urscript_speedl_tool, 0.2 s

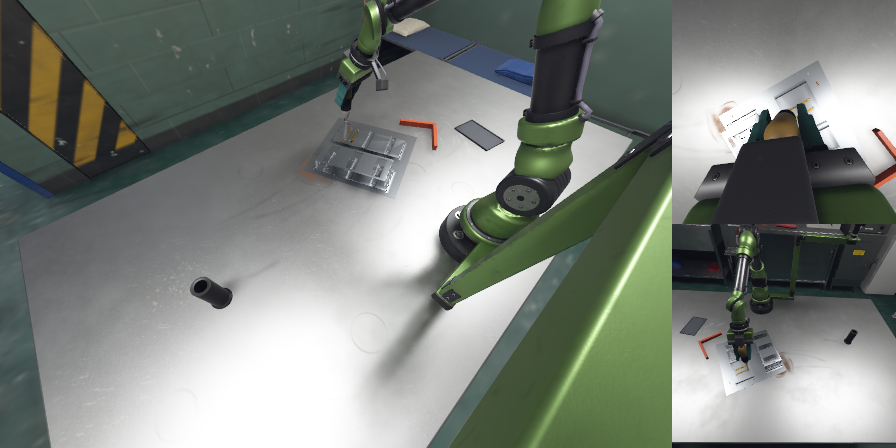R 26 373 677, -29 91 28, 66 -2 75, 37. Camera 531, 0 85 52, 100 0 0

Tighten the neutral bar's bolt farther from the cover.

speedl(in_tool([0.015, 0.000, -0.032, 0.00, 0.00, 0.00]), a=5)
rq_move(180)
